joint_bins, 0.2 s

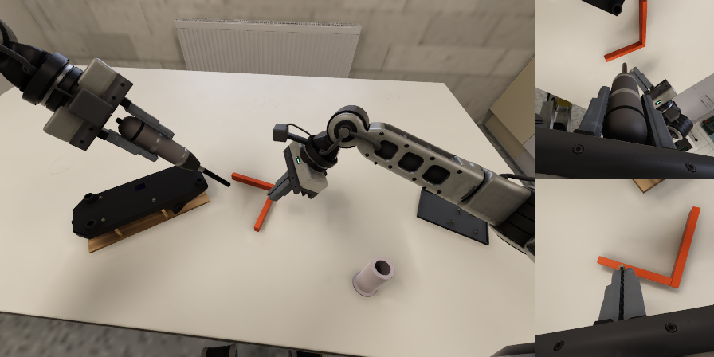R joints 45 38 -56 105 -101 72 -40, 414 -56 82, -1 57 -82, 100 3 1, 2. L joints 69 57 -58 110 -72 77 85, 418 140 242, 1 -62 -78, 59 -63 51, 35. Torso joints 384. Base. Head -6 50. Camera 117 -8 493, 64 -7 -77, -10 -99 0

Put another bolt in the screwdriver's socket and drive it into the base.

130 109 126 120 124 120 135 0 128 128 128 128 128 128 128 58 128 128 128 128 128 128
